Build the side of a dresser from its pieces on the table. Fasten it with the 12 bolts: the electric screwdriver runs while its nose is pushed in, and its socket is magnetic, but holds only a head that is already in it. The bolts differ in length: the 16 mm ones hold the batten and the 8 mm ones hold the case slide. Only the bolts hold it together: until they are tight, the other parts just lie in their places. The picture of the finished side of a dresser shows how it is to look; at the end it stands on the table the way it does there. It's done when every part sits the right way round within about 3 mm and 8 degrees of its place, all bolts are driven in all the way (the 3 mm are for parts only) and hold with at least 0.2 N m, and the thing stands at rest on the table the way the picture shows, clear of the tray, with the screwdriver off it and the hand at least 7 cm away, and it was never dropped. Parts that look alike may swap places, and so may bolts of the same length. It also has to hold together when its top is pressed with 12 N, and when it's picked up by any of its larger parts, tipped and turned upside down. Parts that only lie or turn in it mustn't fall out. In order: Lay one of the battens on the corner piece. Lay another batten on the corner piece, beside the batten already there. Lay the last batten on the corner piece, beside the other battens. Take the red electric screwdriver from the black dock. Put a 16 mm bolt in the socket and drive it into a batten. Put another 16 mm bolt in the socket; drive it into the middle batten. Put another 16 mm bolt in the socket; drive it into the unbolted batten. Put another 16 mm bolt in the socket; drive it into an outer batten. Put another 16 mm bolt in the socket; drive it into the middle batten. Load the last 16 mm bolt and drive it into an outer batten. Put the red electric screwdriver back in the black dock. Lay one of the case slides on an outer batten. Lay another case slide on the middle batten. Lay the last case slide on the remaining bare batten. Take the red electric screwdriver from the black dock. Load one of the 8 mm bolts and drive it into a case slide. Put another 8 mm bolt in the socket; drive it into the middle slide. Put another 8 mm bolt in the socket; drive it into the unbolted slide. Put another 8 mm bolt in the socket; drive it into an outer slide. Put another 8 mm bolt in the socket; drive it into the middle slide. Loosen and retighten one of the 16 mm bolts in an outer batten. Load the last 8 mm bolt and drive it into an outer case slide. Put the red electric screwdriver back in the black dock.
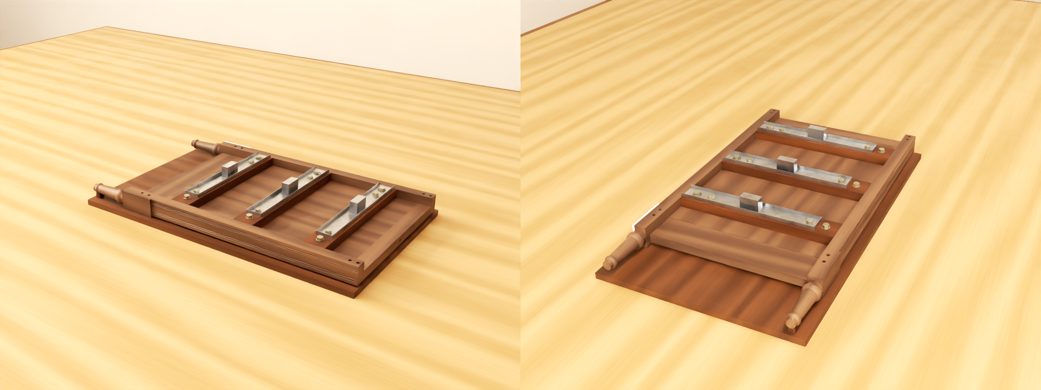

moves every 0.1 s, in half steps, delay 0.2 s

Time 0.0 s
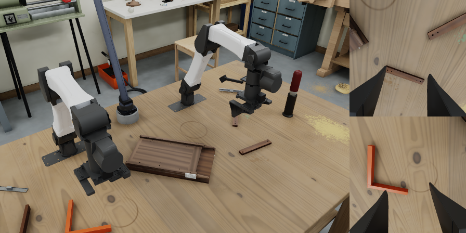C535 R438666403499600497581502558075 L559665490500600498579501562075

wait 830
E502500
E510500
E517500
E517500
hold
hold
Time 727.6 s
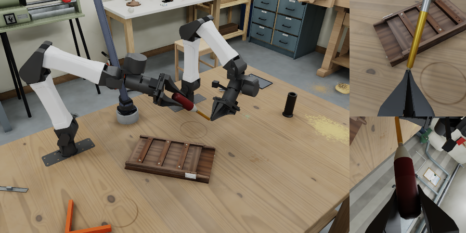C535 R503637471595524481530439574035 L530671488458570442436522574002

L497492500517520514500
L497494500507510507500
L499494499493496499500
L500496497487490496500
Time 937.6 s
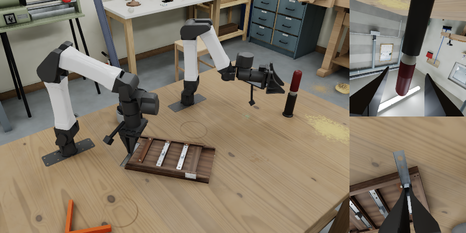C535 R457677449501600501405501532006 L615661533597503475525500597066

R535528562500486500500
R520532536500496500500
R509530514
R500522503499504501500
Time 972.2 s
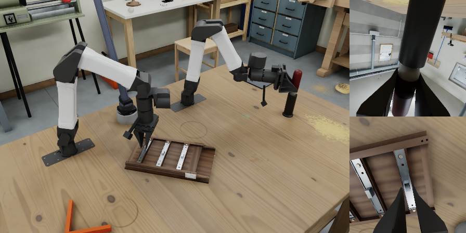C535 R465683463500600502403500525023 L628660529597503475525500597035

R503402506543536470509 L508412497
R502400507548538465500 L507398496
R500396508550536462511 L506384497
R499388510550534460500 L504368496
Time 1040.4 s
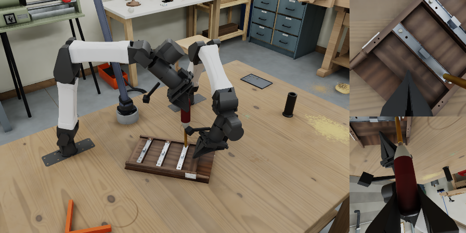C535 R507643467571570498503500600035 L512689453462591486465500594000

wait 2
R514482500
R514484500
R514486500
R514486500
R513486498
R511488500498498493500
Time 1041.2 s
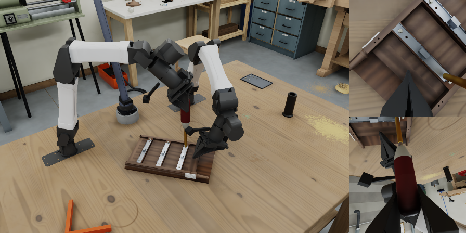C535 R507643467571570498503500600035 L512689453462591486465500594000

R511492500
R510494498499500496500
R508496500500500497500
R507498498
R506498500500500497500
hold
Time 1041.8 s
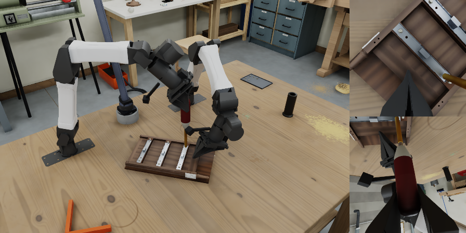C535 R507643467571570498503500600035 L512689453462591486465500594000

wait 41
R508492500499500496500
R513480501500500492500
R513476501500500489500
R514480503
R513482501
R513480498
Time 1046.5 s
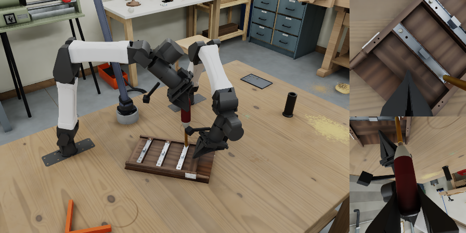C535 R507643467572570498503500600035 L512689453462591486465500594000

R514482497
R514484500
R514486500
hold
R514486500
R514484500
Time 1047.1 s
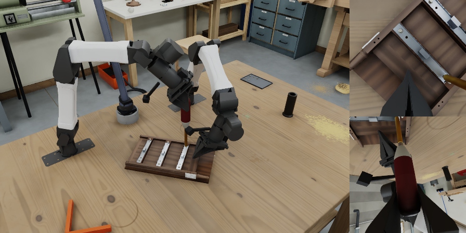C535 R507643468571570498503500600035 L512689453462591486465500594000

hold
R514486500498500493500
R513490498
R511492497500500494500
R511494497501500496500
R508496497500500497500
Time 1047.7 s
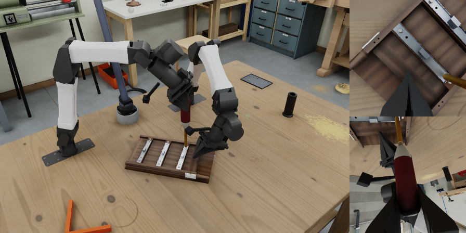C535 R507643468571570498503501600035 L512689453462591486465500594000

R507498498
R507498498500500497500
hold
hold
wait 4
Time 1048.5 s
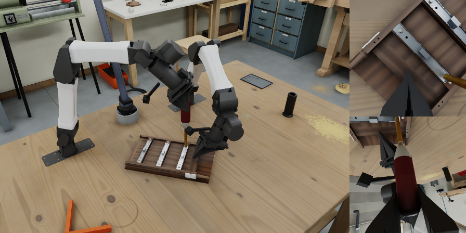C535 R507643468571570498503500600035 L512689453462591486465500594000

hold
hold
hold
hold
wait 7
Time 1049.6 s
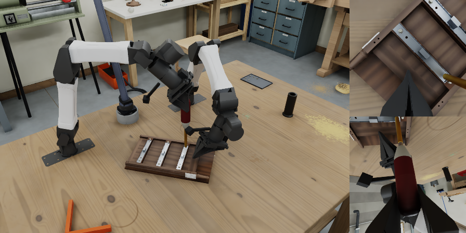C535 R507643468571570498503500600035 L512689453462591486465500594000

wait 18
R506502500 L499504499
R503506500500500500500 L499508499501498499500
R501510499500500503500 L501510499503498497500
R499514499499500504500 L503512500503498497500
R493520499499500507500 L503510503
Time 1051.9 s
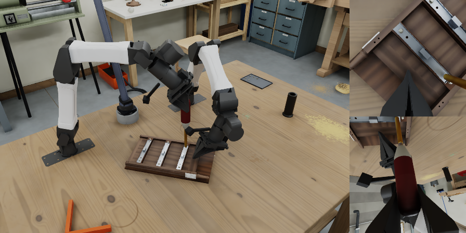C535 R507644468571570498503500600035 L512689453462591486465500594000

R489524497500500508500 L503512503503500497500
R483528500500500511500
R480530500500500514500 L504512504
R479532499500500517500
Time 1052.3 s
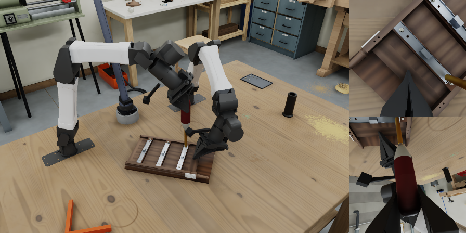C535 R507644468571570498503500600035 L512690453462592486464500593000

R477534500
hold
R476534499
hold
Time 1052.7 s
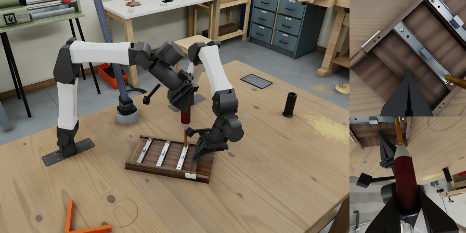C535 R507645468571571498502500600035 L512690453462591486464499593000

hold
R477534500
R476534499
hold
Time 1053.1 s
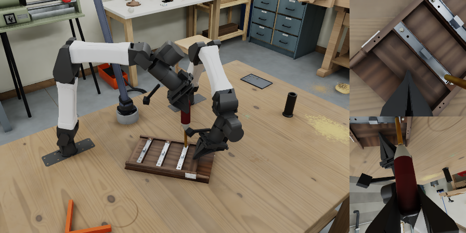C535 R507645468571570498502500600035 L512690453462591486464499593000

hold
hold
R477534500
hold
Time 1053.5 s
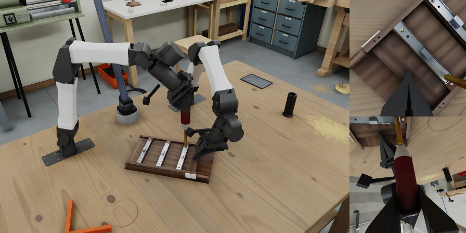C535 R507645468571570498502500600035 L512690453462591486464499593000

hold
hold
hold
R476534499499500518500
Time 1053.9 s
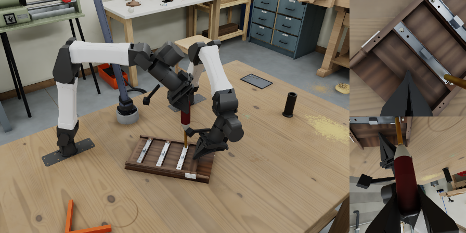C535 R507645468571570498502500600035 L512690453462591486464499593000

hold
hold
R473534499500500517500
hold
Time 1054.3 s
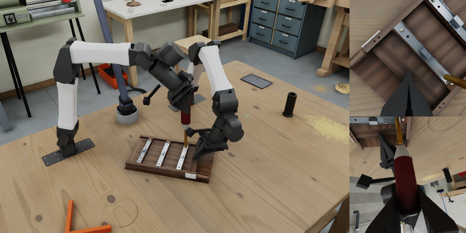C535 R507645468571571498502500600035 L512690453462591486464499593000

hold
hold
hold
hold
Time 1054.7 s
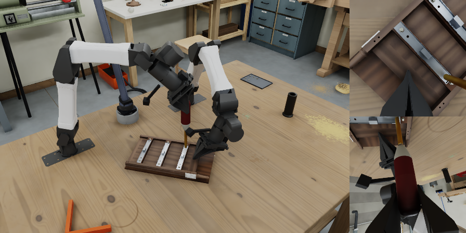C535 R507645468571570499501501600035 L512690453462591486464499593000

hold
hold
hold
hold
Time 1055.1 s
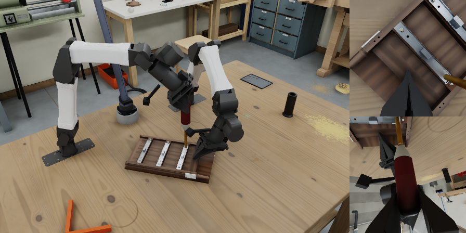C535 R507645468571570499501501600035 L512690453462591486464499593000

hold
hold
hold
hold
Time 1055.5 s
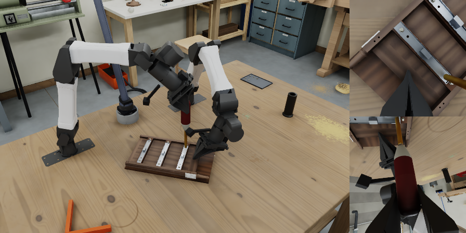C535 R507645468571570499501501600035 L512690453462591486464499593000

R477530498500502517500
R483522497500502514500
R491512497500502508500
R501496496500502500500
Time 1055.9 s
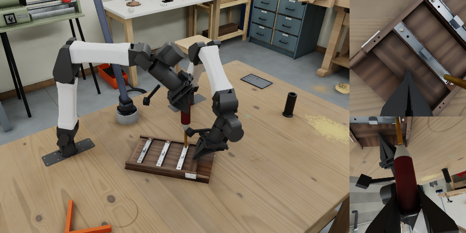C535 R507645468571570499501501600035 L512690453462591486464499593000

R510484496501502496500
R514474494500502492500
R517464494498502490500
R518454498
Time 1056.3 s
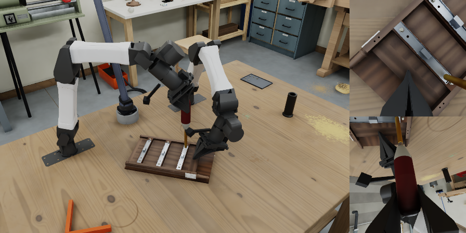C535 R507644467571571499502500600035 L512690453462591486464499593000

R517448500
R514452500
R511460500
hold
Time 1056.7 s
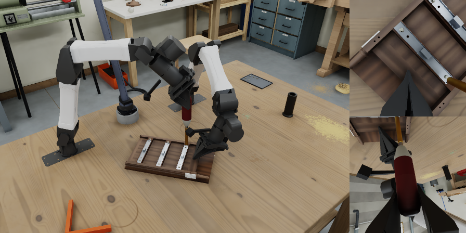C535 R508640467571571498502501600035 L512690453462591486464499593000

R513480498
hold
hold
hold
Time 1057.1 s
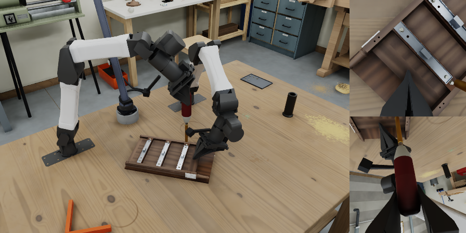C535 R508636467571571498502501600035 L512690453462591486464499593000

hold
hold
hold
hold
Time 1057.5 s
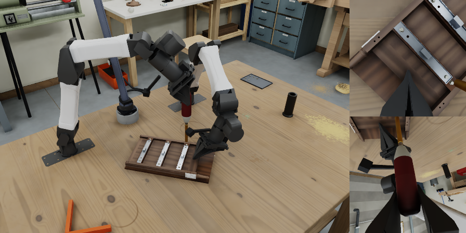C535 R508636467571571498502501600035 L512690453462591486464499593000

hold
hold
hold
hold
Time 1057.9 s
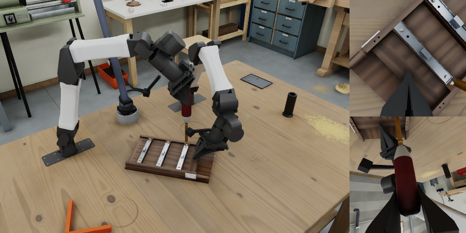C535 R508636467571571498502501600035 L512690453462591486464499593000

hold
hold
hold
hold
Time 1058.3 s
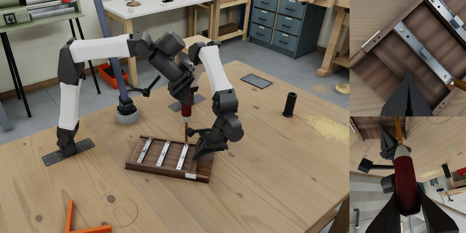C535 R508636467571571498502501600035 L512690453462591486464499593000

hold
hold
hold
hold
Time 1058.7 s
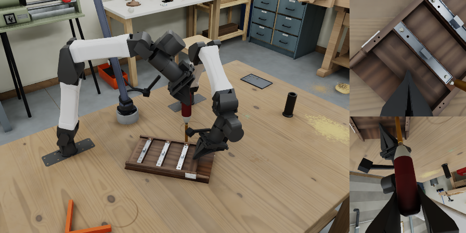C535 R508636467571571498502501600035 L512690453462591486464499593000

hold
hold
hold
hold
